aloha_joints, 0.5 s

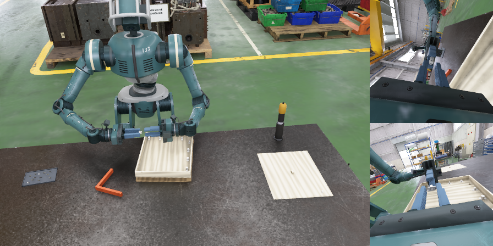R joints 29 37 -53 94 -41 47 -96, 410 -3 145, -1 100 0, 100 1 -1, 26. L joints 10 21 -17 95 -70 72 -172, 409 42 144, 1 -100 1, 0 0 -100, 19. Torso joints 389. Base. Camera 1710 175 1035, -84 3 -55, 7 100 -4
[0.169, 0.363, -0.293, 1.658, -1.217, 1.252, -3.000, 0.17, 0.505, 0.650, -0.932, 1.643, -0.714, 0.827, -1.674, 0.23, 0.389, 0.000, 0.000, 0.000]

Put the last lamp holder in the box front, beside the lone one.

[0.181, 0.333, -0.325, 1.655, -1.246, 1.223, -2.992, 0.17, 0.506, 0.650, -0.932, 1.643, -0.714, 0.826, -1.675, 0.20, 0.389, 0.000, 0.000, 0.000]
